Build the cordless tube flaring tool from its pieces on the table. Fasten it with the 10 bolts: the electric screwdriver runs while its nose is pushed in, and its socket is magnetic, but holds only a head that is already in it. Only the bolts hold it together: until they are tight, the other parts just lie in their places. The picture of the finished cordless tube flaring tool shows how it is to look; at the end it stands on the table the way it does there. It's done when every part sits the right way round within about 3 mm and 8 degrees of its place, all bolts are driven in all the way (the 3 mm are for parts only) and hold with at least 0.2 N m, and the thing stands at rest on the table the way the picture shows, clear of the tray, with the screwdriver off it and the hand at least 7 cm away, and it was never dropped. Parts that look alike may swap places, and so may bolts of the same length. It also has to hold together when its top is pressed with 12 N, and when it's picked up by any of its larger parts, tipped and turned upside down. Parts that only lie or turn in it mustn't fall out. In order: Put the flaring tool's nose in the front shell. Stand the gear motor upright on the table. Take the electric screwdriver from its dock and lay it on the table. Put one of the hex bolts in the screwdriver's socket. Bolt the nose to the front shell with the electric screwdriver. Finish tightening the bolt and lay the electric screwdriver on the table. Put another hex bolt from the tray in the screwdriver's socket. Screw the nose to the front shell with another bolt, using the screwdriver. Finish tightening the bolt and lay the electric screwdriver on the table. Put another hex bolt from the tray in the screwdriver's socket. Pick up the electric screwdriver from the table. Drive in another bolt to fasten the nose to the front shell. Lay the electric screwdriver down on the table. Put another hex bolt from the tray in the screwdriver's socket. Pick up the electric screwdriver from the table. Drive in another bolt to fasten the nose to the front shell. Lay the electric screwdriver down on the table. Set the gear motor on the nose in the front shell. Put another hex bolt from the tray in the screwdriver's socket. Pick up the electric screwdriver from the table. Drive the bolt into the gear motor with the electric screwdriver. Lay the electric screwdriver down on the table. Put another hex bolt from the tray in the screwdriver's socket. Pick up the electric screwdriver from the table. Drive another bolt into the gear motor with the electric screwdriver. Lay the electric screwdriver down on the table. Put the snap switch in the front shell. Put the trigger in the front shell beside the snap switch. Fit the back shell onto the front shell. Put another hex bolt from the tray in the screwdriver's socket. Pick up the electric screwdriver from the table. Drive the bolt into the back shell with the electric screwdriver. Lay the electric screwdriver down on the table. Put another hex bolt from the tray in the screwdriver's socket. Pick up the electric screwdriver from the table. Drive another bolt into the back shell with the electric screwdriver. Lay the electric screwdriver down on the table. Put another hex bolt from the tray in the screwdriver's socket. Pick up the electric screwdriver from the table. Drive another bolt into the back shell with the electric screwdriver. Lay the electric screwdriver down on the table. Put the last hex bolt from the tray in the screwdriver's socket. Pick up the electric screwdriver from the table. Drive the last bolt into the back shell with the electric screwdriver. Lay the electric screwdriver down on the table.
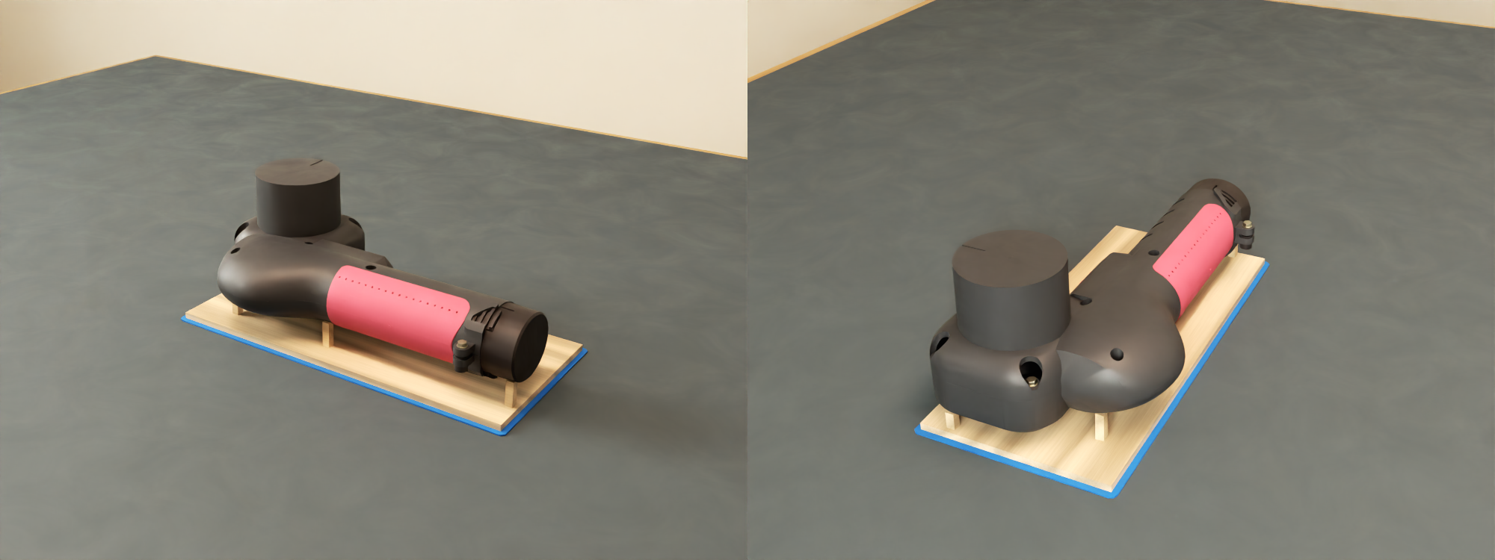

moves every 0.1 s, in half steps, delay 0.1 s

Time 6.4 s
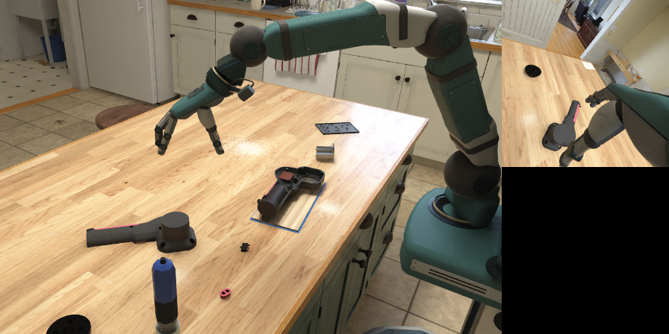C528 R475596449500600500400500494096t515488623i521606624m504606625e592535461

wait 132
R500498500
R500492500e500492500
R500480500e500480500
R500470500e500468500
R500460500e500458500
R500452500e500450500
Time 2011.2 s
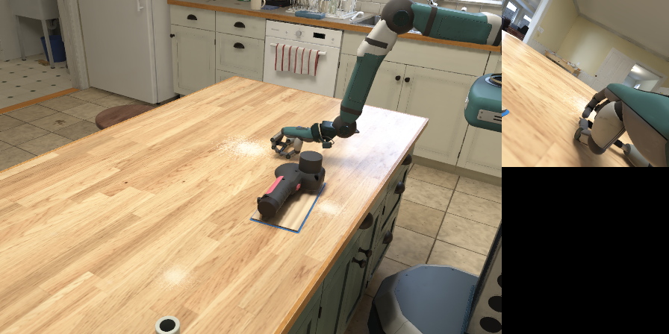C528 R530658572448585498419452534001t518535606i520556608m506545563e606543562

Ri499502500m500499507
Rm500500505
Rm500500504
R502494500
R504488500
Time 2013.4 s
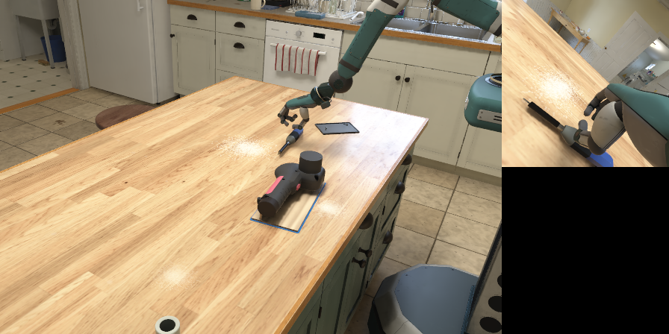C528 R542644599487599502410487541003t518534606i518561608m506543574e616520573

R521502556498504480500
R517510540499504490500
R512510523498504496500
R507504513
hold
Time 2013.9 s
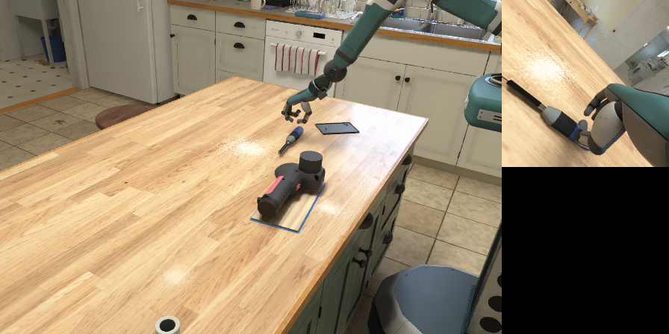C528 R547645610500600500410500544003t518534606i518561608m506543574e619520579

hold
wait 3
Rt500496505i499503505m499500505
Rt500486514i499517515m499503520
Rt500470518i501533517m498524542
Rt499463512i505538510m498555545
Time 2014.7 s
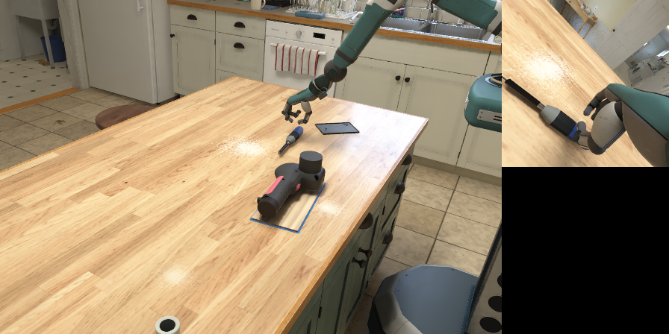C528 R547645610500600500410500544010t518529612i517567615m506542581e619520579

Rt498472504i506524502m501554529
Rt497482498i505509499m502537510
Ri503504499m502518500
hold
hold
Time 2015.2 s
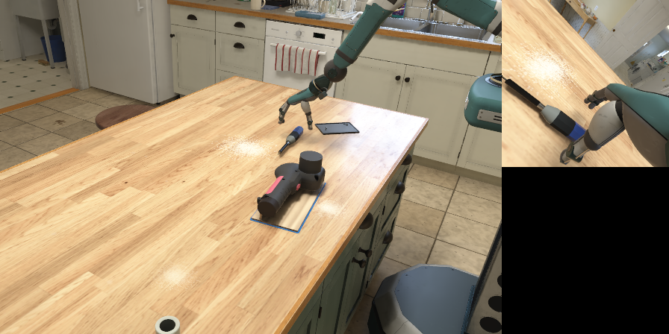C528 R547645610500600500410500544096t515490623i523603625m506601626e619520579

hold
hold
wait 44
R500506498500498500500t500516502i500489501m500489500
R499514492502496500500t500518502i500488501m500488500
R497526488502494498500i500487500m500488500
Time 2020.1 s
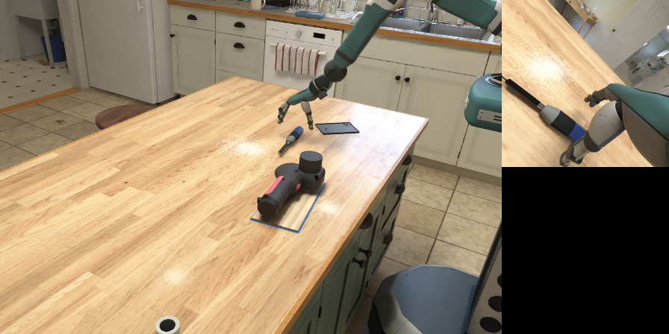C528 R547646610500600500410500544089t515496624i524599626m506600625e618520579

R497538486502494498500t500511500i500489500m500488500
R499542488t500504500i500490500m500489500
R499536492502498500500t500504500i500495500m500495500
R498524498i499500500
R500514500t501510499i500497500m500497499
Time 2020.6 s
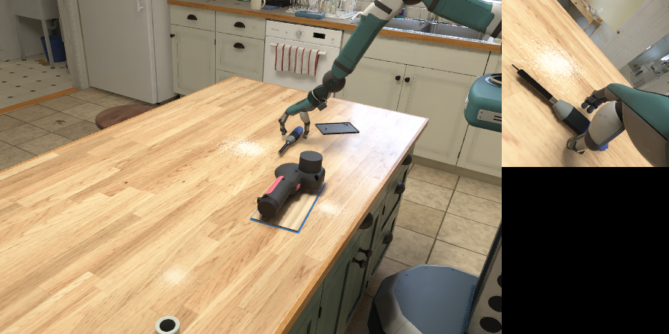C528 R547655607501600502408500540061t515509625i524584625m506585625e615527579

R500508502500500500500t501518498i499493500m500492499
R500504500t501522496i500489499m500489498
R500502500t499493501i500501500m500501501
Rt499497501i501497500m500498501
Rt500493501i501496500m500497501
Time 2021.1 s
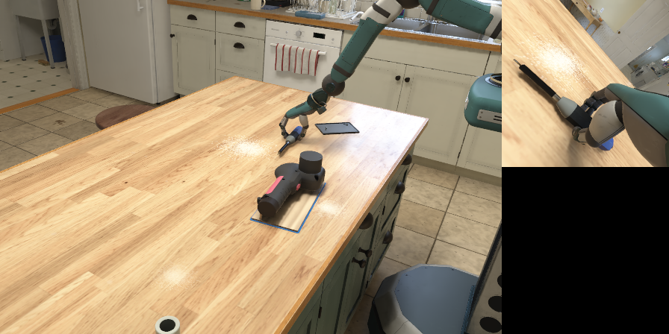C528 R547657607501600502408500540036t516526623i523577625m506577624e615528579

Rt500499500i500495500m500495500
Ri500495500m500495500
Ri500495500m500495500
Ri500495500
Ri500495500m500495500
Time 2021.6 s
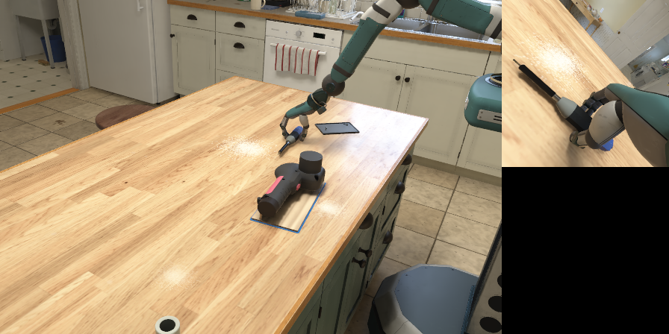C528 R547657607501600502408500540039t515518624i524572625m506573625e615528579

Ri500501500m500495500
Rt500501500i500499500m501500500
Rt501508499i499496499m500498499
Rt501519496i499490498m500493497
Rt502528492i498486496m499487495
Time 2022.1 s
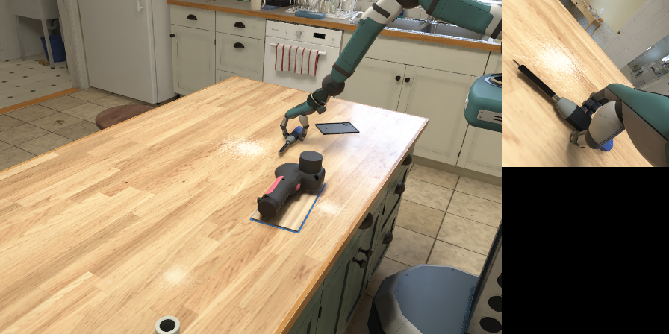C528 R547657607500600502408500540035t515520624i524570625m506570625e615528579

Rt502526492i498485496m499487495
Rt503526491i498483495m499485494
Rt503525492
Rm500485495
Rt503526491
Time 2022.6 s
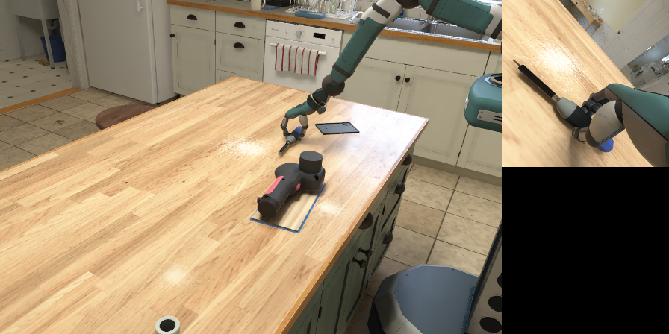C528 R547657607500600502408500540026t515526623i524568625m506568624e615528579

Rm500486495
hold
hold
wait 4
R502498498
R505484494
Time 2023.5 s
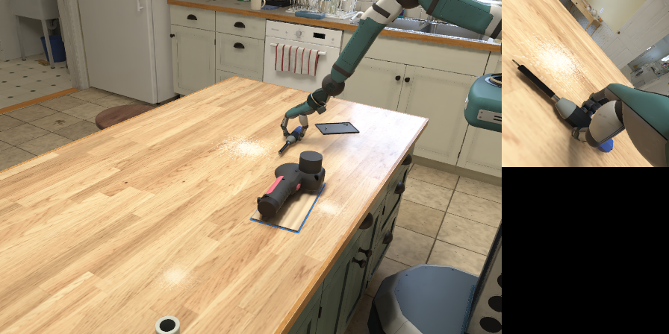C528 R547657607501600502408500540026t516526624i524567625m506567625e615528579

R505464488500498500500
R489436485508486499500
R472418481516472495500
R458420480523462494500
R452434478527458494500
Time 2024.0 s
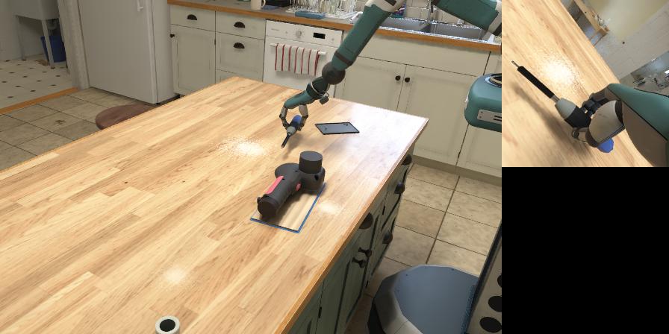C528 R543642604502599512403499524026t516526624i524567625m506567625e618518575

R450442471528456497500
R449442463528456499500
R452442452530454501500
R459444442530456505500
R466444435532456507500
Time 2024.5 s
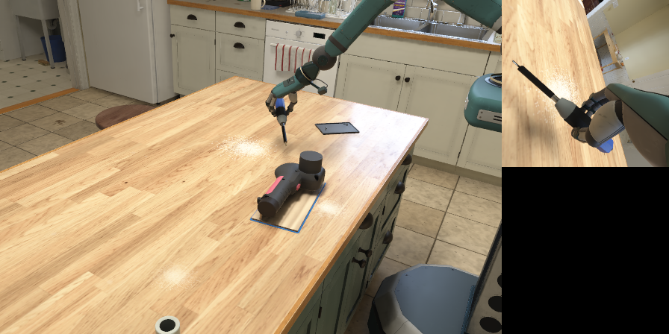C528 R531629596495594535401499487026t516526624i524567625m506567625e618514568

R472446431531458509500
R480448430531458513500t501527490
R488446429533460515500
R499446424532462519500
R505448418532462521500
